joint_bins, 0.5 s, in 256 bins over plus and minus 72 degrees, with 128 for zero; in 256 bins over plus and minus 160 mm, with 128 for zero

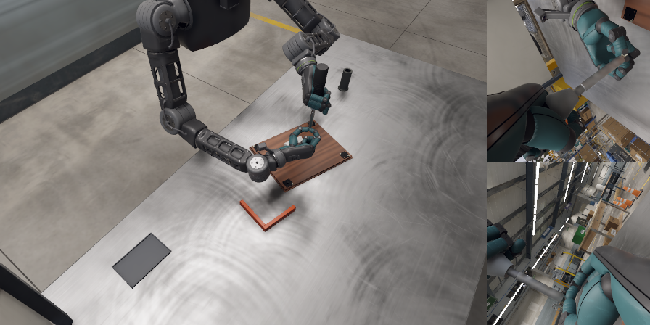R joints 14 12 -10 80 116 -63 3, 536 -62 181, -30 92 24, 95 31 2, 0, tips 17 39 106, 19 51 107, 6 45 62, -10 43 55. L joints 53 16 -62 109 7 -66 -46, 599 -61 305, 96 19 -21, -12 95 30, 0, tips 37 -65 102, 20 -35 72, 5 -34 71, -9 -30 67. Torso joints 331. Base. Camera 936 -801 962, -45 47 -76, 72 69 0

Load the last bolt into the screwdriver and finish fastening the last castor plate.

128 128 128 128 128 128 128 0 128 128 128 128 128 128 128 128 128 128 128 128 129 130 128 128 133 133 124 0 128 128 128 128 128 128 128 128 128 129 128 128 128 128 128 128
